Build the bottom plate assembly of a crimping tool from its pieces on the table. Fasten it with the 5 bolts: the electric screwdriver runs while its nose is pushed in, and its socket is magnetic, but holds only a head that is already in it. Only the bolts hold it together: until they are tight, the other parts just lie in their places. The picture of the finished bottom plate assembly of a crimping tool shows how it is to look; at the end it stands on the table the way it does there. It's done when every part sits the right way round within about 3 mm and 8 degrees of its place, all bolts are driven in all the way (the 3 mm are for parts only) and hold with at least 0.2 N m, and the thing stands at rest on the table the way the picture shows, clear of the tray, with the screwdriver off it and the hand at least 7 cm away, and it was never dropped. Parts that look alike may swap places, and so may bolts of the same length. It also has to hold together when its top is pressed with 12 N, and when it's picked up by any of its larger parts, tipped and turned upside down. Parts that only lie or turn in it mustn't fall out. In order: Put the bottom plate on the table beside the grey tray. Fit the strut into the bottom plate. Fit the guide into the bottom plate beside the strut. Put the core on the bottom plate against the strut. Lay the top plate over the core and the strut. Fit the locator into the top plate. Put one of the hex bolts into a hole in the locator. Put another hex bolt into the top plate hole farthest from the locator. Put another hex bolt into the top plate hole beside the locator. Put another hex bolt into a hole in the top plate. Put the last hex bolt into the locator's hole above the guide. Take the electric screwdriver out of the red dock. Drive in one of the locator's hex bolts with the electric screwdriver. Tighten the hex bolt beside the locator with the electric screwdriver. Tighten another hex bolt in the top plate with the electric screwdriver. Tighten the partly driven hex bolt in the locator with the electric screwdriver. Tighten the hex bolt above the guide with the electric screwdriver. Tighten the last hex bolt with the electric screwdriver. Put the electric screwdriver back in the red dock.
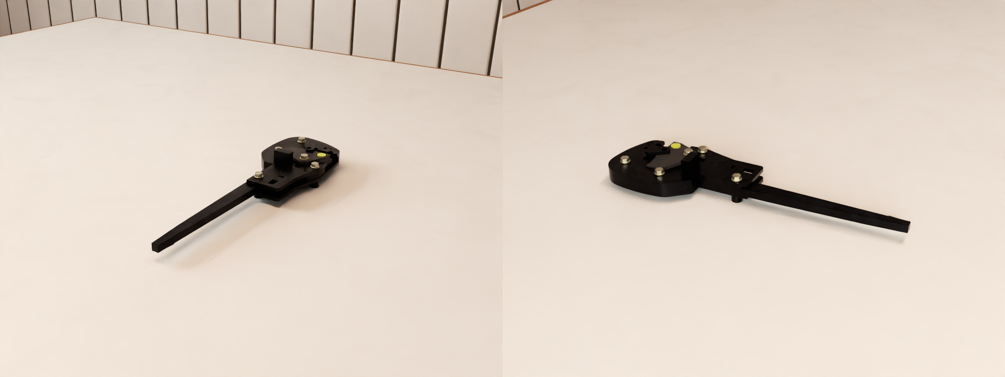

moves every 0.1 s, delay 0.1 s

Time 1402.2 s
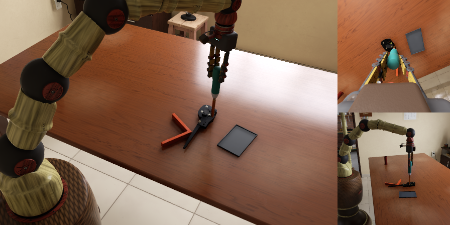C540 R545665501499600502552503415036e459581442

R500498500
R500498500
hold
R500497499
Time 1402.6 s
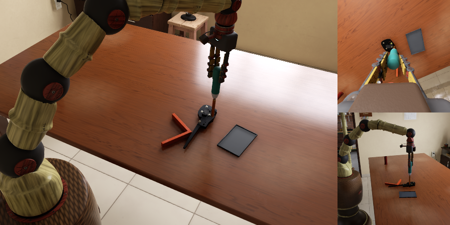C540 R545666501499600502552503415036e460581442

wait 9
R499499498
R499502499
R499504499
R499505499
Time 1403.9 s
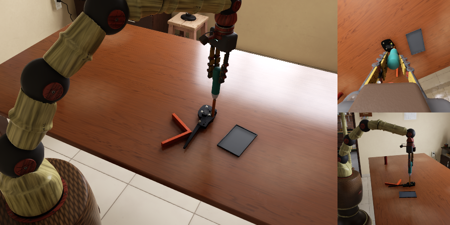C540 R545666501499600502552502415036e460582442

R500507499
hold
R500505498
R499505498
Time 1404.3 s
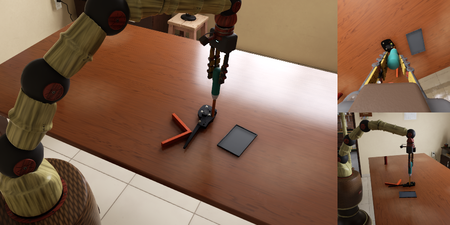C540 R545667501499600502552502415036e460582443

R499506498
hold
hold
hold
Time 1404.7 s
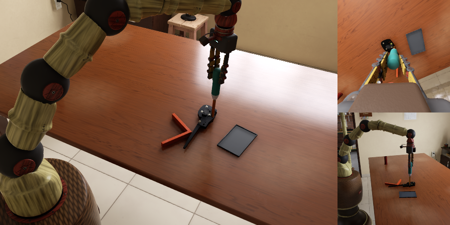C540 R545667501499600502552502415036e460583443

R499506498
hold
R499506498
hold
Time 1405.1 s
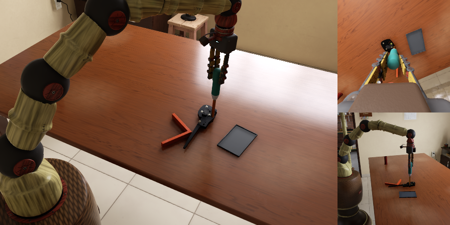C540 R545667501499600502552502415036e460583443

R499506499
hold
hold
R499506498
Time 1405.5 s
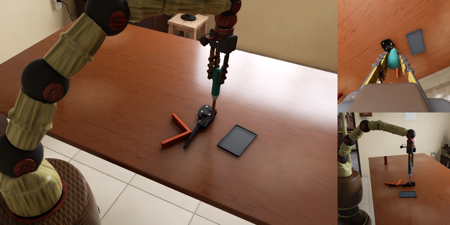C540 R545668502499600502552502415036e461583443

hold
R499506498
hold
hold
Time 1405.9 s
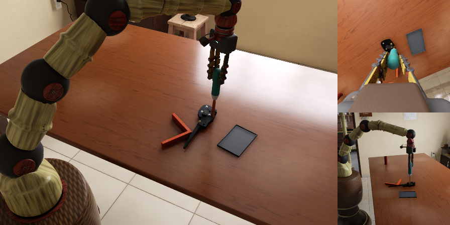C540 R545668501499600502552502415036e461583443

hold
hold
hold
R499506498
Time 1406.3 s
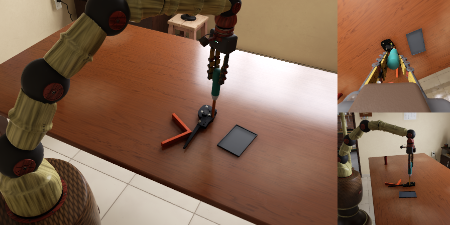C540 R545668501499600502552502415036e461583443

hold
hold
hold
R499506498
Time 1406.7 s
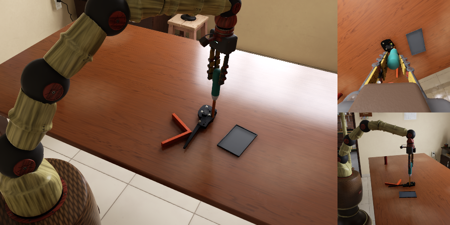C540 R545668501499600502552502415036e461583443

hold
hold
R499506499
hold
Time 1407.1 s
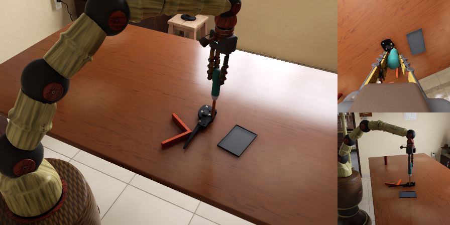C540 R545668501499600502552502415036e461583443

hold
R499506498
hold
R499506498
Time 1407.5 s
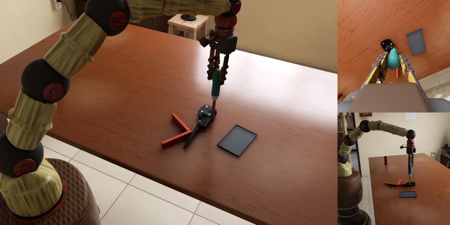C540 R545668501499600502552502415036e461583443

hold
R499506498
hold
R499506498
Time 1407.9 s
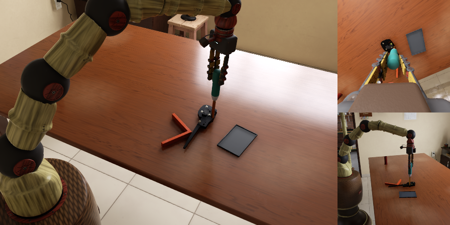C540 R545669501499600502552502415036e461583443

hold
hold
hold
hold
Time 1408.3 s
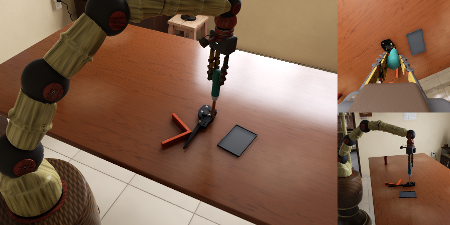C540 R545669501499600502552502415036e461583443

hold
hold
R499506498
hold
hold
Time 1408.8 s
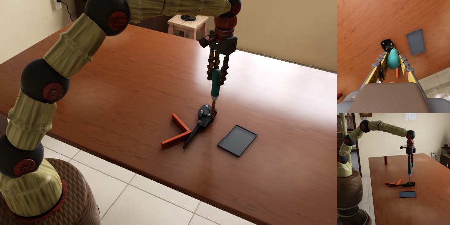C540 R545669501499600502552502415036e461583443

hold
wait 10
R498505499
R496502499500500498500
R495499499500500497500
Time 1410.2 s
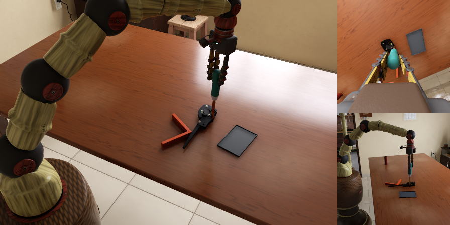C540 R545669502499600502552502415036e460582443

R495495499500500497500
R497493499500500498500
R498491498
R499489498
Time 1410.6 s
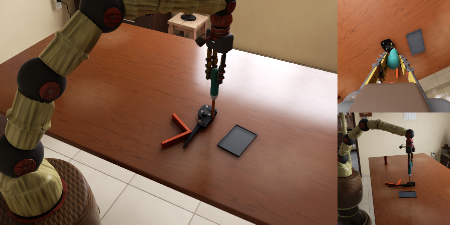C540 R544668502502600501552500415036e457580442

hold
hold
hold
hold
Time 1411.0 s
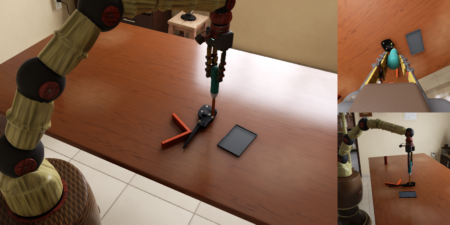C540 R543665502503600502552500415036e457579442

hold
hold
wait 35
R499495498
R498493498
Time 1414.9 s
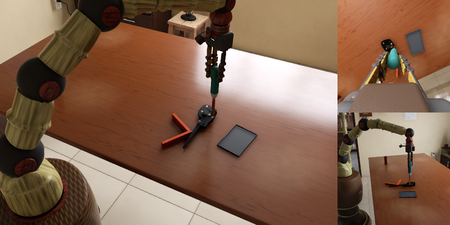C540 R544666502503600502552500415036e457579441

R494491495
R489491491500500501500
R483492487500500502500
R480495484501500503500
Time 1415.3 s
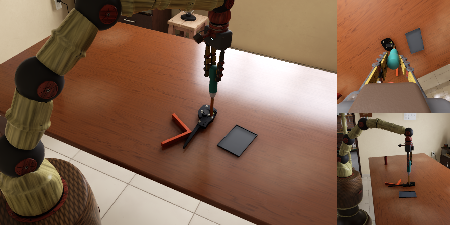C540 R541663500502600502552500415036e453576439

R483497486501500503500
R488497490
R494497495
hold
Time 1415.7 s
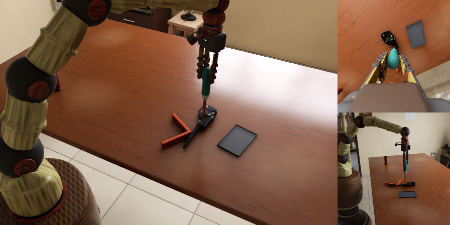C540 R534663495499600503552503415036e450573436

hold
hold
hold
hold
hold
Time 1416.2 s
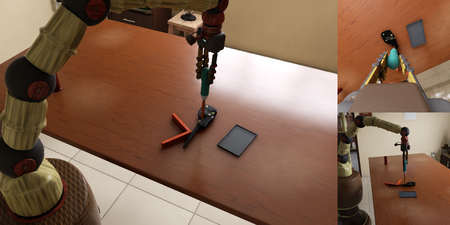C540 R534663495499600502552502415036e450573436

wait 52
R499498498
R498498497
R496499496
R494500494
R493501494
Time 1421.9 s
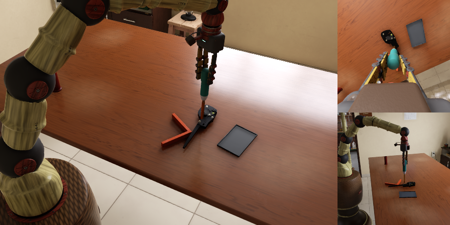C540 R533663494499600502552502415036e449572435

R495500495
R497500497
R499500498
R499500498
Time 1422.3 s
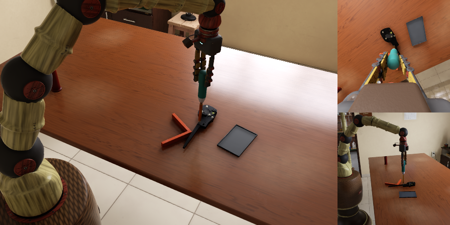C540 R531665493499600502552502415036e448572434

R499500498
hold
R500498499
R501498500
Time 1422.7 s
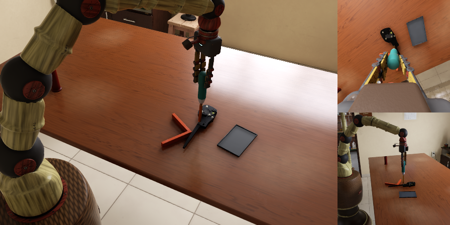C540 R531666493500600503552503415036e448571434

hold
hold
R500497499
hold
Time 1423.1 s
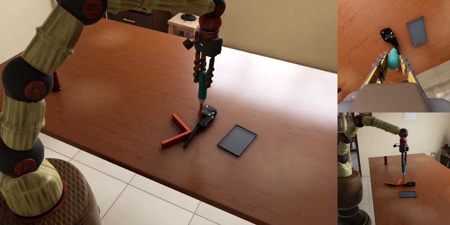C540 R532666494499600502552503415036e448572435

hold
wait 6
R499499498
R499502498
R499504498
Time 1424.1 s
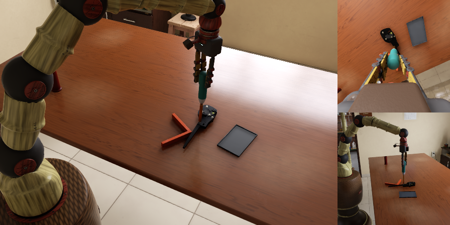C540 R532666494499600503552503415036e448572435

R500506499
R500506499
hold
R499505498
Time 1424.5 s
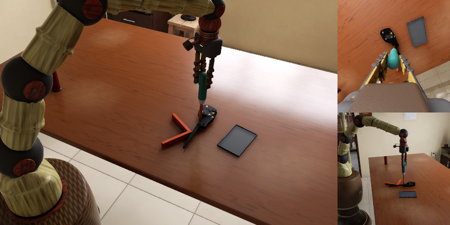C540 R532667494499600503552503415036e449572435

hold
R499505498
hold
R499505499
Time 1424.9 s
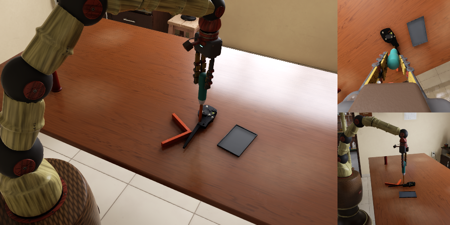C540 R532667494499600503552503415036e449573435

R499506499
hold
hold
hold
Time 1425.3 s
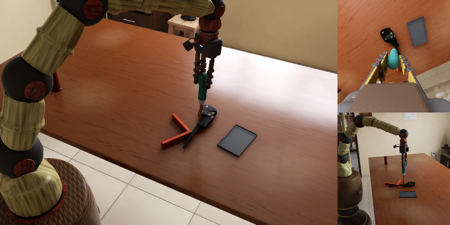C540 R532667494499600502552502415036e449573436

hold
hold
R499506498
hold
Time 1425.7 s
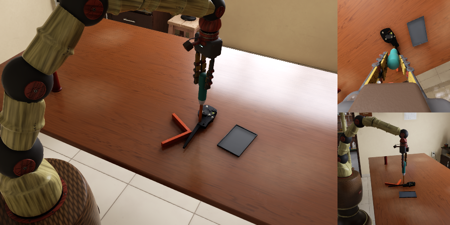C540 R532668494499600502552502415036e449573436

hold
hold
hold
hold
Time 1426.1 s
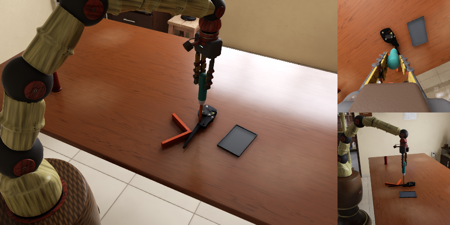C540 R532668494499600502552503415036e449573436

hold
hold
hold
hold
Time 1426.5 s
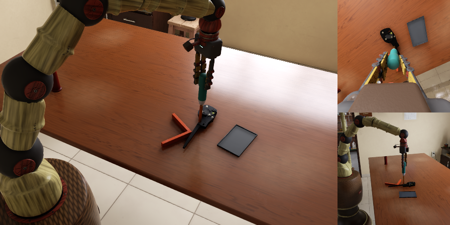C540 R532668494499600502552503415036e449573436

R499505498
hold
R499505498
R499506498
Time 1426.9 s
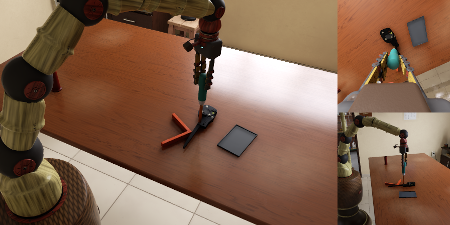C540 R532668494499600502552503415036e449573435

hold
hold
hold
hold
